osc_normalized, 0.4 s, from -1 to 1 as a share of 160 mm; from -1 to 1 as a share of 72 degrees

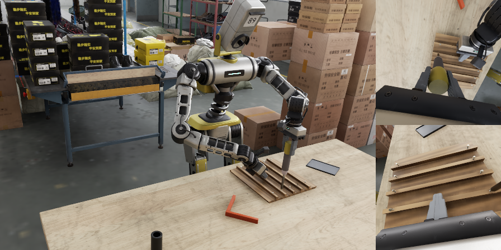R 403 18 37, -1 70 -72, 100 2 0, 0. L 520 19 225, 0 0 -100, -100 2 0, 36. Base. Camera 1486 -1018 897, -80 45 -39, 47 88 5

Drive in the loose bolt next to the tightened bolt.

[0.000, 0.000, 0.000, 0.000, 0.000, 0.000, 1.00, 0.002, 0.002, -0.040, 0.000, 0.000, 0.000, 1.00, 0.000, 0.000, 0.000]
